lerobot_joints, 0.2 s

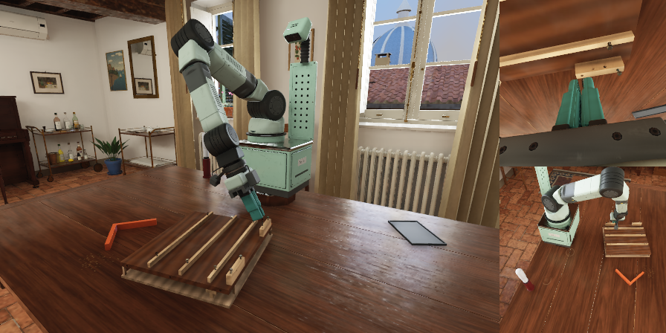R joints 18 54 38 122 -12 13 -85, 360 163 101, -10 45 -89, -97 -23 -1, 6. Camera 928 534 406, -80 -55 -24, -57 82 -1
{"j1.pos": 17.6, "j2.pos": 54.4, "j3.pos": 38.0, "j4.pos": 121.9, "j5.pos": -11.5, "j6.pos": 13.3, "j7.pos": -84.7, "grip.pos": 7}

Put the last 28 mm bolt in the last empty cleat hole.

{"j1.pos": 17.6, "j2.pos": 54.6, "j3.pos": 37.8, "j4.pos": 121.6, "j5.pos": -11.7, "j6.pos": 13.2, "j7.pos": -84.7, "grip.pos": 8}
